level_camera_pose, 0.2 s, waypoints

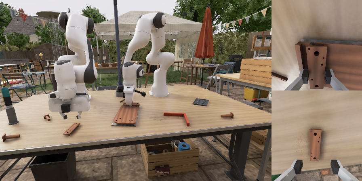R -342 305 679, 1 100 0, 100 -1 -4, 58. L -43 336 964, 2 99 16, -10 16 -98, 32. Camera 380, -1 25 97, 100 3 0
R415576420501600500600499496058 L489584491502599516490516402032

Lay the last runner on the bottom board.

L489585491502599516490516402000
